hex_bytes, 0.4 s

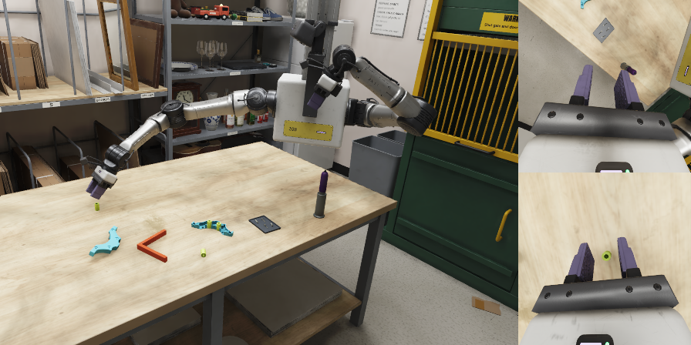R -604 758 1469, -47 79 -40, -64 0 77, 38. L 212 315 1370, -39 91 15, 33 -1 94, 36. Base. Camera 834, 3 39 92, 100 -7 0

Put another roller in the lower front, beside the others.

79B7E289180080080097C8008008008008008009E7800800800
